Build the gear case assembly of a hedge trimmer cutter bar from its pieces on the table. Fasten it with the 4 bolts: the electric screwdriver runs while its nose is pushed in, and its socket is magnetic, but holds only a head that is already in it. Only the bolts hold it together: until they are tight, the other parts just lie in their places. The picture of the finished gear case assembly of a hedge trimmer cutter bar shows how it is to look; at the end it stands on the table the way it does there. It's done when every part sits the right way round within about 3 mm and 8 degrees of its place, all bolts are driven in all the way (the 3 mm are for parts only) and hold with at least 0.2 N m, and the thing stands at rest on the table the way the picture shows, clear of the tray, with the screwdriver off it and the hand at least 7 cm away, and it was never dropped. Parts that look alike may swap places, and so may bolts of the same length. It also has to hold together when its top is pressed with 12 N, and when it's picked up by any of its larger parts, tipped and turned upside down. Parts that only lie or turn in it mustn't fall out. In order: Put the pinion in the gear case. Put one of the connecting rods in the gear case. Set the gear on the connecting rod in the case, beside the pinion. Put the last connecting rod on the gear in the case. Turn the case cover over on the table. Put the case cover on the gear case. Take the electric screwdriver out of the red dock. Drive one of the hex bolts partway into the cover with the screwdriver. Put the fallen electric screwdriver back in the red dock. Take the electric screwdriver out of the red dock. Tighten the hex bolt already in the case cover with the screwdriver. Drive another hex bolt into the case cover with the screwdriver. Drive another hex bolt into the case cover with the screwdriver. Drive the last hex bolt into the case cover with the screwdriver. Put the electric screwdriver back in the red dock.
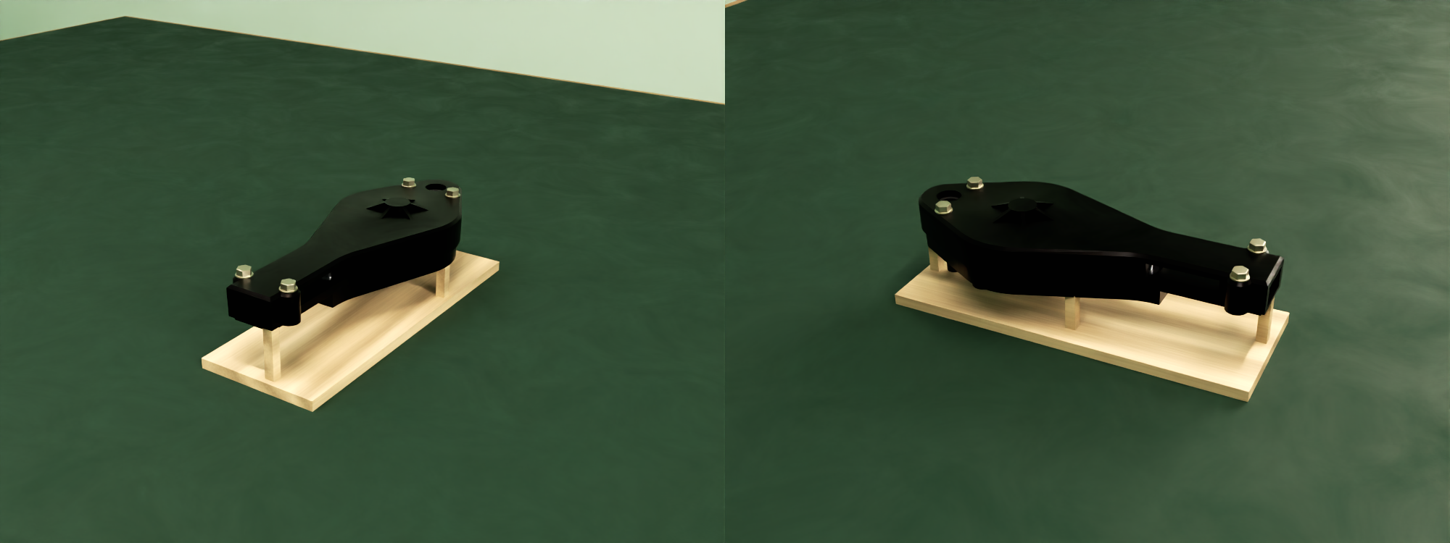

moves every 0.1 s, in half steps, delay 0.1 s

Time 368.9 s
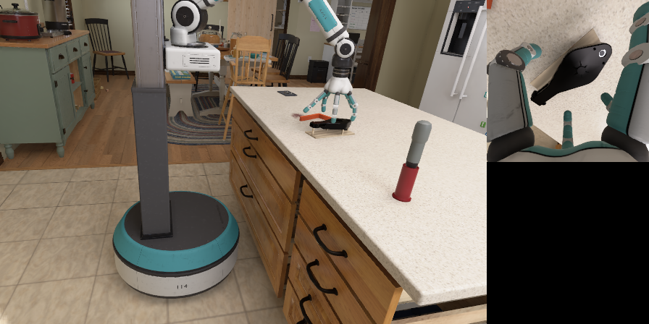C524 R595586566504600502534501406126t500427647i612463629m542557647r459557647l388464630e519453576

R475500491502506496500t500506500m493491500r507491500
R477498489502508496500t500507500m493491500r507491500
R475500489502508496500t500508500m493491500r507491500
R475500491502506496500t500508500m493491500r507491500
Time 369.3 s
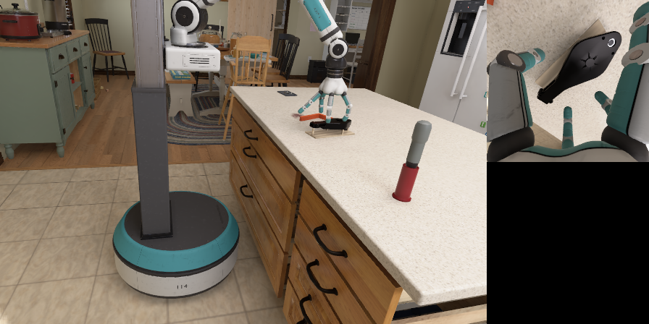C524 R590586564507600503529501404104t500435647i612463629m534546647r467546647l387464630e516450575

R475500491502506498500t500508500m493491500r507490500
R473500491504508498500t500508500m493490500r507490500
R473500491504508496500t500508500m493490500r507490500
R475502491502506496500t500510500m496494500r503495500
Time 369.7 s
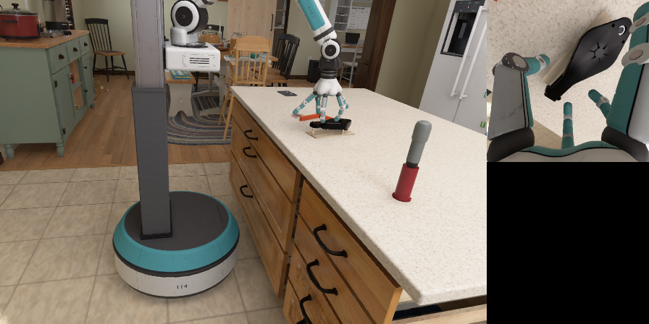C524 R585586562510599505523502403079t500445647i612463629m526536647r475535647l387464630e513447573

R475502491502506498500t500511500m497495500r503495500
R475500491502508498500t500511500m498497500r502497500
R475500491502508496500t500511500
R475502491502506496500t500505499i500500501m496495499r503496499
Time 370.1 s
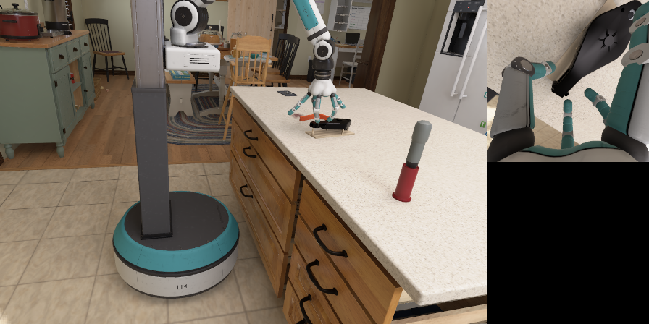C524 R580587560513599505518503402063t500458647i612463629m523531647r478531647l387464630e511445572

R475502489504506498500t500514495i497501503m491489495r508489495l502501502
R477500489504508498500t500503500i501500500m500500499r501500500l500500499
R477498489502508496500m502503501r498503501
R477498491502506496500r496506502l498499498
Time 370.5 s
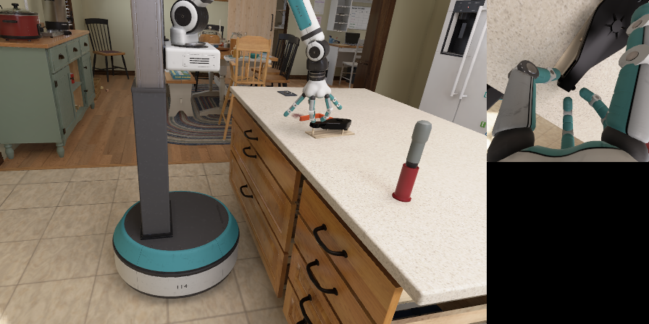C524 R575587558515599507513505401052t500465646i612463630m519527645r481527646l390464632e508443570

R486498493l496499496
R494498496t500499500l496499496
Rl498499498
R498498500l497499497
Rl497499497
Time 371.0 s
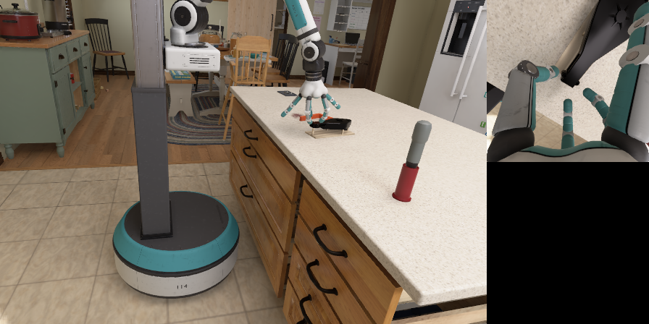C524 R573587557516598507512505401058t500463647i613463629m521530647r478530646l388464630e507442569

Rl499499498
R498504500l499499499
R498514500l498499498
R500520500
R500520498l499500499
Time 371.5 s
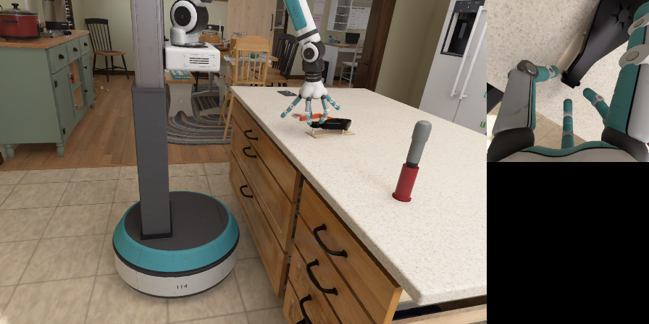C524 R573589557516598507512505401058t500463647i613463629m521530647r478530646l388463630e509444569

R500518498
R500512498
R500506498
hold
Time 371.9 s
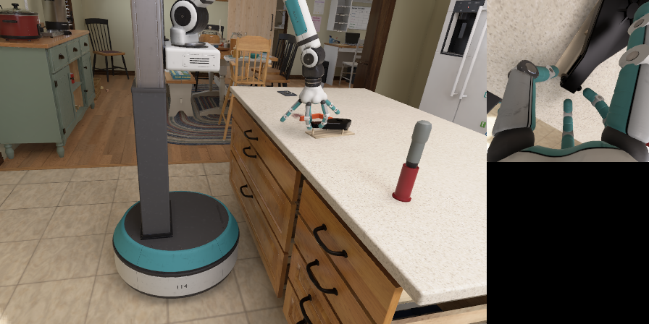C524 R574593557516598507512505401058t500463647i613463629m521530647r478530646l388463630e511446568

R498500500
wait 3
Rt500503500m499498500r501498500
Rt500503499i499500501m498497499l501500500
R498498500500502500500t500504499i496501504r502498499l504501503
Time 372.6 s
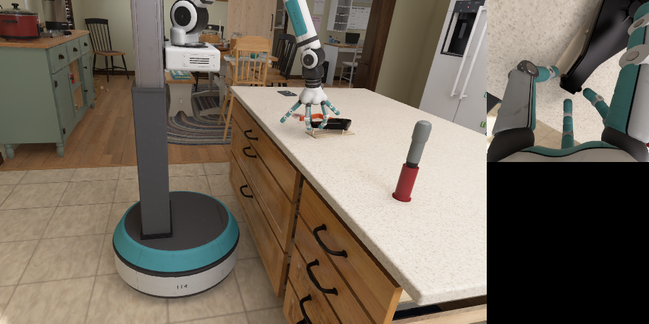C524 R574593557516598507512505401055t500465646i613463629m521529647r479529646l388464630e511446568

Rt500503499i495502505m498497499r502498499l506502505
Rl504501504
Ri497501503l504501503
Rt500501500m499499500r501499500l505502504
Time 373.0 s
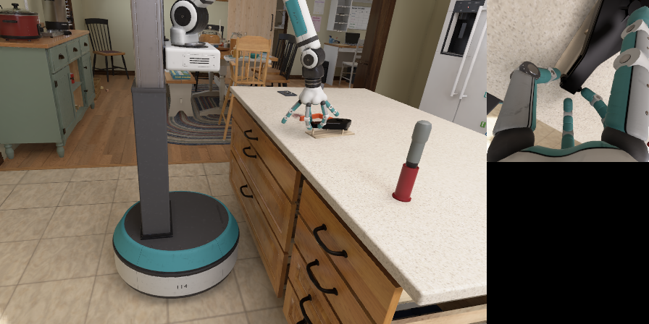C524 R574593557516598507511505401050t500468646i608465633m519526646r480527646l393465634e511446568

Ri498500501m499499500
Rt500501500i499500501l503501503
Rt500501500i499500501m499499500r500499500l502501502
Rt500501500i497501502
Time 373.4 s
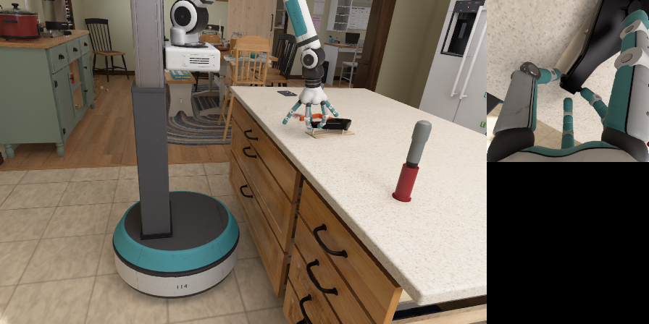C524 R574593557516598507511505401048t500469646i607465634m518525646r481527646l397466637e511446568

Ri499500500r500499500l499500499
Rt500501500m499499500r501499500l499500499
Ri498501501
Rt500501500i497501502r501499500l501500501
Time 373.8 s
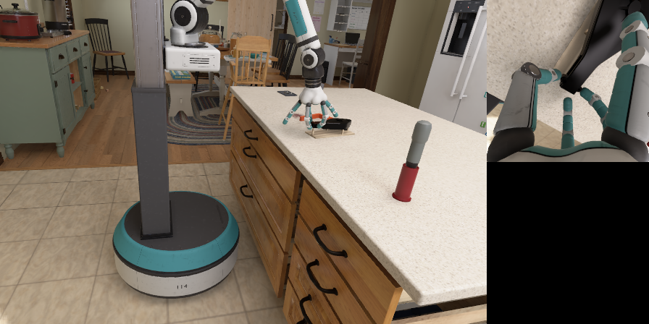C524 R574593557516598507511505401045t500470646i603466636m517524646r482525645l397467637e511446568

Rt500501500
Ri498501502m500499500
Rt500501500r501499500l499500499
Rm499499500l497499498
Rt500501500m499499500l498499498
Rl500500499
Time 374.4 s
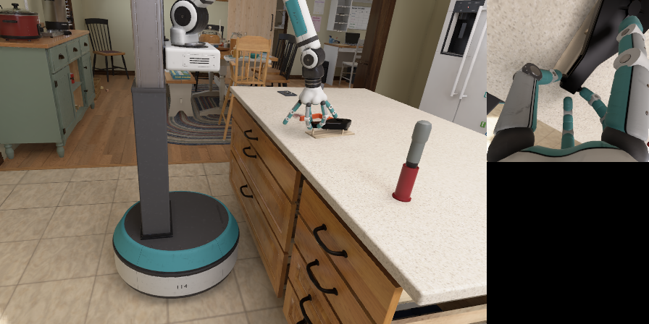C524 R574593557516598507511505401043t500471646i602467638m517524646r483524645l396466637e511446568

Rt500501500m499499500r500499500l500500499
Rl502501501
Rt500501500
Rm499499499r501499500
hold
Rt500501499
